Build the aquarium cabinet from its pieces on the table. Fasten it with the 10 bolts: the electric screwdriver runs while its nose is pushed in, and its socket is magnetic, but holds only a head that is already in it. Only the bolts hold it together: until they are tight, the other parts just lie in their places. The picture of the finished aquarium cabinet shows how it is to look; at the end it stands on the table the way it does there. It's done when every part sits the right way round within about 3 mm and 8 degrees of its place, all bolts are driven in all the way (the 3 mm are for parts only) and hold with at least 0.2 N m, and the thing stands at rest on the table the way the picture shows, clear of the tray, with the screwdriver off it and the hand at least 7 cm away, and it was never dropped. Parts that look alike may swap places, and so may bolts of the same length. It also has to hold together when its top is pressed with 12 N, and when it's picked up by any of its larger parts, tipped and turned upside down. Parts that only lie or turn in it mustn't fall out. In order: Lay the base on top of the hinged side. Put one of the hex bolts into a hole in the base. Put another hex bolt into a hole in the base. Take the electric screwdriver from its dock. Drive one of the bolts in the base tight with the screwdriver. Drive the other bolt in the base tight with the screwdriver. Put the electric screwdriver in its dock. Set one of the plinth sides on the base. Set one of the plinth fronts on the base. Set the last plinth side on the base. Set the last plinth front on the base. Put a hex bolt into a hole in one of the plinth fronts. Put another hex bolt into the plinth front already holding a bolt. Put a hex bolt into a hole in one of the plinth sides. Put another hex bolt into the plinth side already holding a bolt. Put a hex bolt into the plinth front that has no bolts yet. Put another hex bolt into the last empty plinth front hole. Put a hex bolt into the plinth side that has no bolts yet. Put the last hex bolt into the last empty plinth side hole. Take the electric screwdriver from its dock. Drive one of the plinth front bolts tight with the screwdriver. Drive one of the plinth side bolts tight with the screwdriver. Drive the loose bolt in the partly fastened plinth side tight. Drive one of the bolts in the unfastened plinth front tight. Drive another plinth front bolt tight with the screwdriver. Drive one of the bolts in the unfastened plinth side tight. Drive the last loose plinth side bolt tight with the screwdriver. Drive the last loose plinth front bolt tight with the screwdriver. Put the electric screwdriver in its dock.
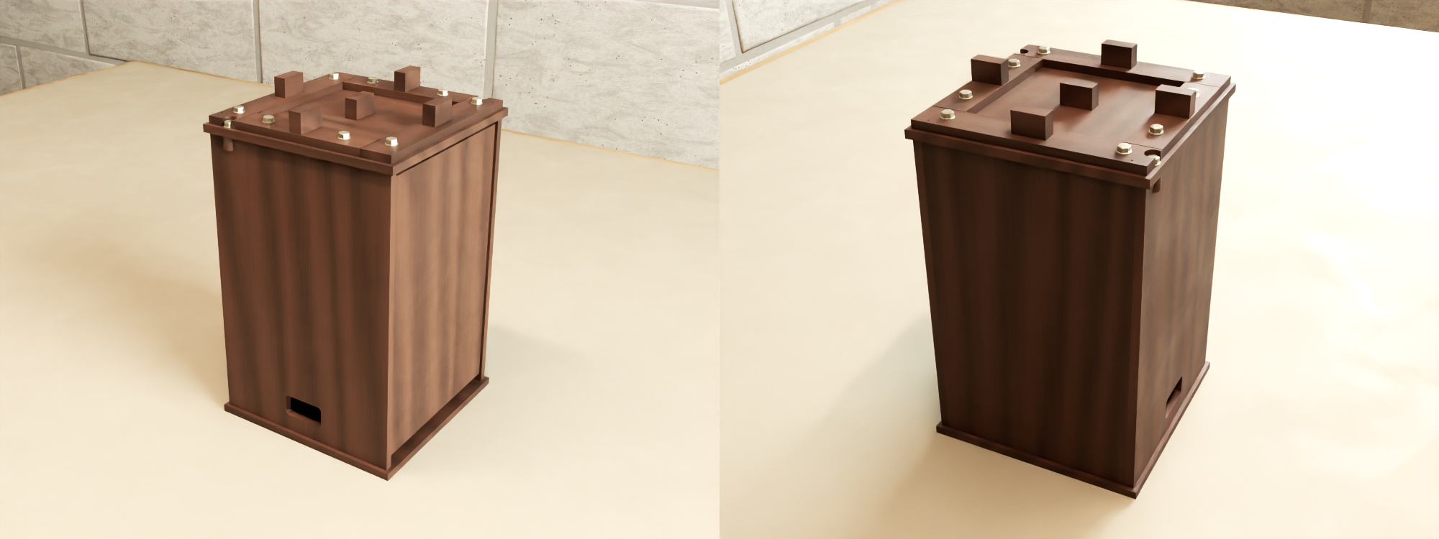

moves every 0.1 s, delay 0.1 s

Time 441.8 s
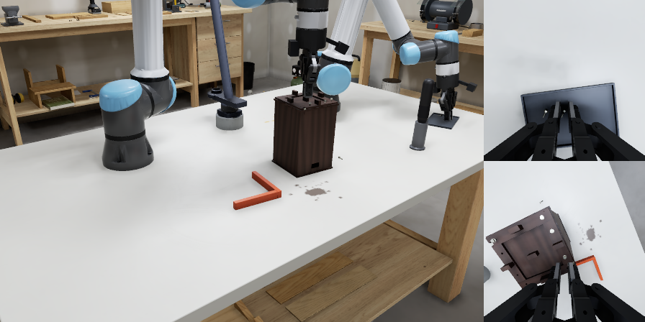C524 R540575526500600500508500400011 L691630633516598487432502427011

L500495499502501501500
L501489498507507505500
L501482496513513511503
L500478495517517515503
L499477495520520516494
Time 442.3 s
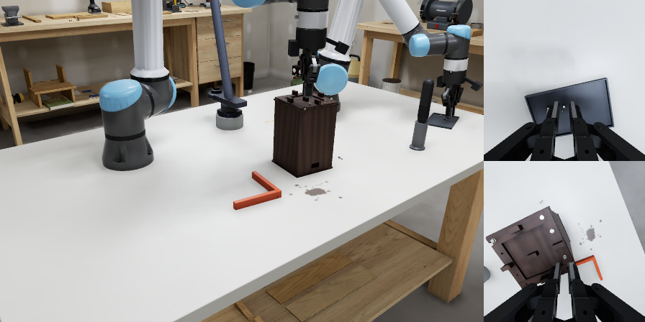C524 R540575526500600500508500400011 L691624632505600499423503437014

L499482496518518514500
L500489497513513511500
L501495499507507506500
hold
hold
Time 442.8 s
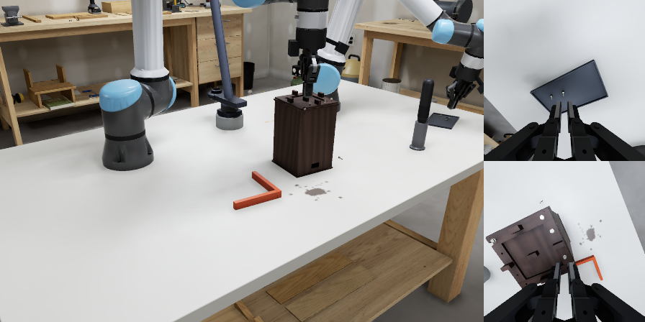C524 R540575526500600500508500400011 L691617631490597523409501458009

L500500500
hold
hold
L500500500
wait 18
L499502501
L498508505
L496515509500499501500
L494522512500498501500
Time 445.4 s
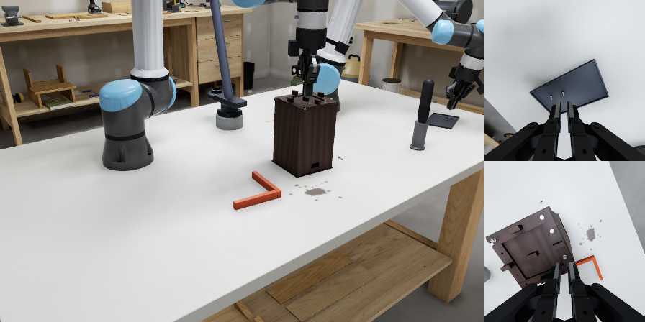C524 R540575526500600500508500400011 L691619632489597523410500457009

L494525513500498500500
L496519509
L499511504
L500506501
L501504501
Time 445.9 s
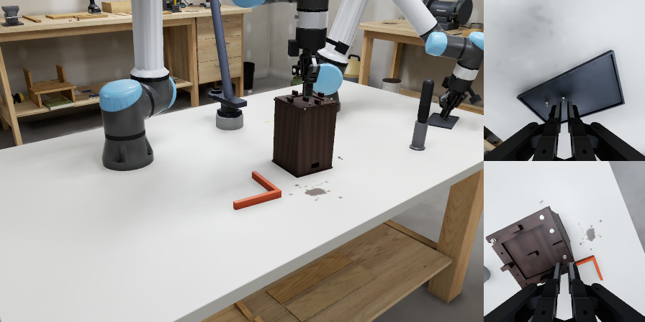C524 R540575526500600500508500400011 L689629637488597523411500455009

L501502500
L500502500500500500491
L500501500501500500500
L500501500
L500501500502500501500
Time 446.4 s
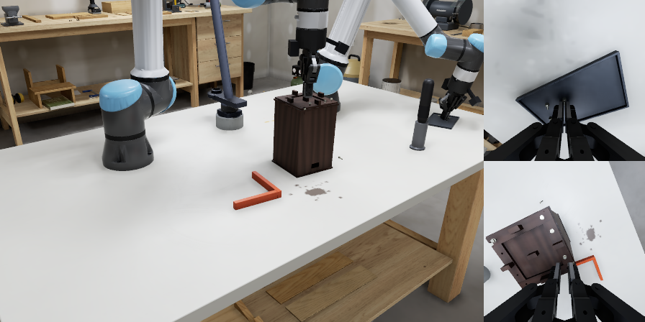C524 R540575526500600500508500400011 L689630637488596524411500455002

L500501500
hold
L500501500
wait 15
R503499502500499500500 L500499500
R507497506500498500500 L499496500
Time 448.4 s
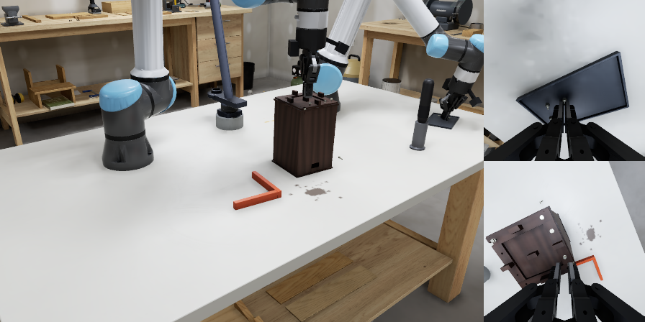C524 R540575526500600500508500400011 L689630637488596525411500455002

R515495512500497500500 L495489499499501501500
R525493519500496500505 L490482497498504503500
R533491525500494500500 L481479493495508505500
R537489528500493500496 L470480487491512508500
R539487529500492500500 L460480482488516510500
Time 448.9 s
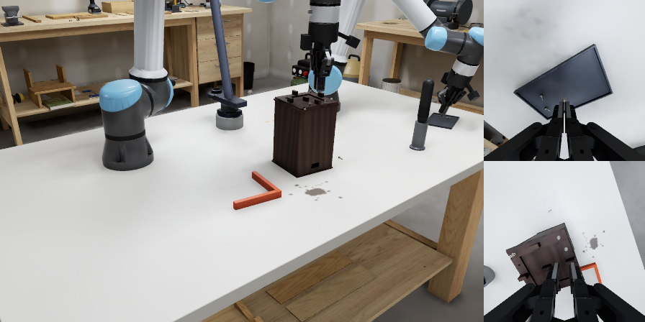C524 R551572534500600500515500401016 L685623635486596523408495461002

R539486530501492500500 L454479480487519512500
R534489527501494500500 L452479479486520513500
R527495521500495500500 L454481478485519513500
R518500513500496499500 L454482475485519513500
R509502506501498499500 L453481472484519512500
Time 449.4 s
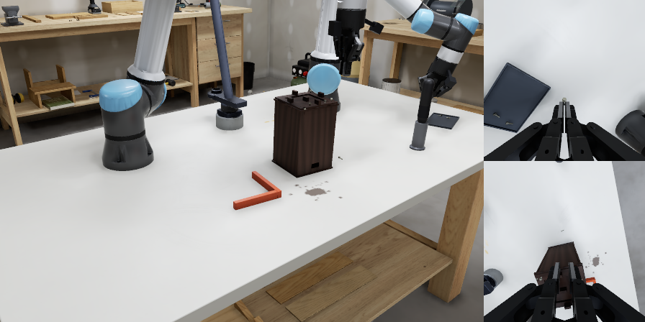C524 R570566548499600499527500404013 L661612625472596507404472498002

R503502502 L453481470484519512500
L454480470483518512500
R500500500 L455480470483517512500
L457481470483516511500
L457482467482516511500
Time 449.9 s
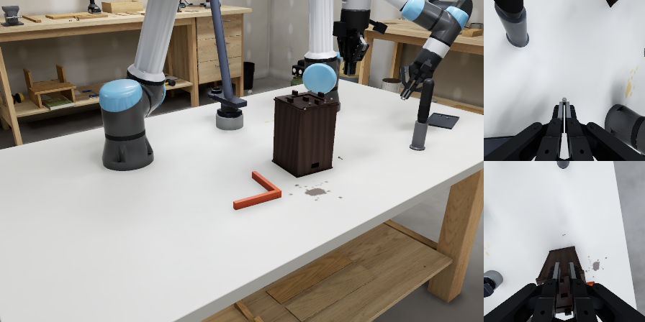C524 R573567550500600500529500404013 L636602610453588493418459539002

L458481465482515511500
L460481465482515511500
L461482465482514510500
L463482464482512510500
L465481462482511510500
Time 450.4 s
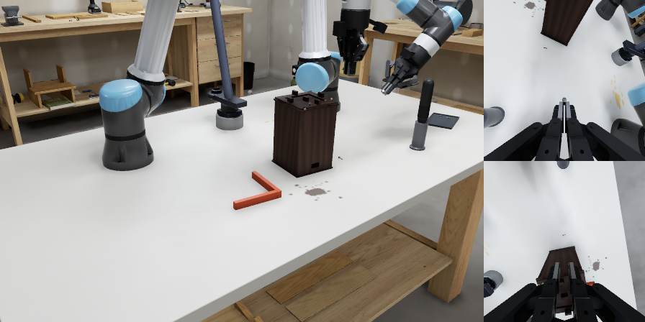C524 R572567550500600500529500404013 L613592592435574484442464573002

L466482460482510509500
L467483459482509509500
L469483459482508509500
L471481458482508509500
L473483459484506508500
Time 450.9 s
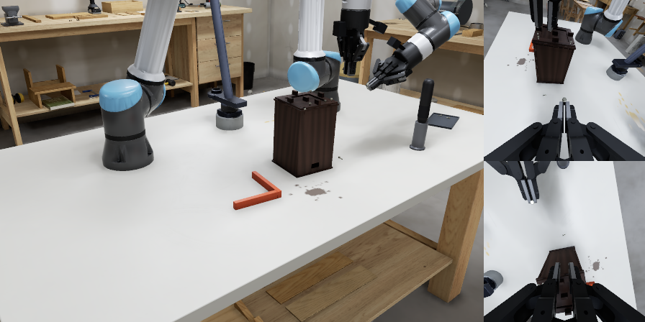C524 R572567550500600500529500404013 L595583571421557478462482591002

L473487461486505507500
L475492468489503505500
L478497478493501503500
L483501486496500502500
L489504493
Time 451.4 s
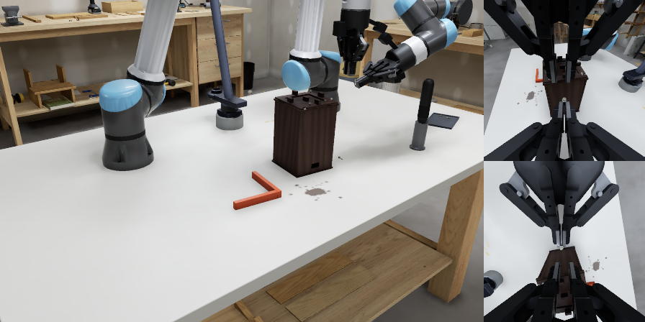C524 R572566550500600500529500404013 L581577553413543475471499596002

L495503497
L498501499
hold
hold
hold
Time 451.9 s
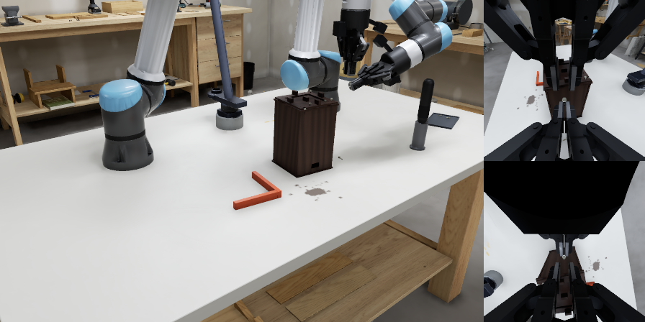C524 R572567550500600500529500404013 L578578551413542474471500596002

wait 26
R500502500
R500506501
R500510501
R500511500
R500510500
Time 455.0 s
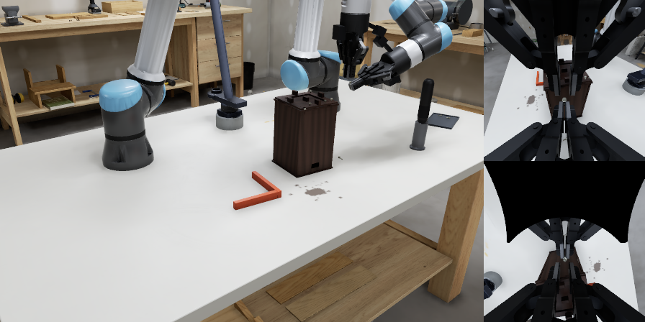C524 R572570550500600500529500404013 L578578551413542474471500596002

R499507500
R499505500
hold
R500501500
R500501500500500500494
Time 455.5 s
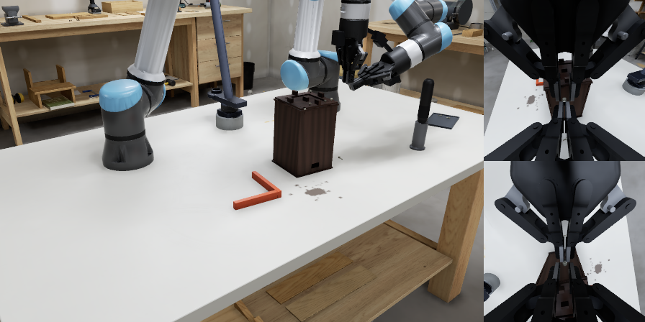C524 R572572550500600500529500404013 L578578551413542474471500596002

hold
hold
R500500500
hold
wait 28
L500500499500500500514
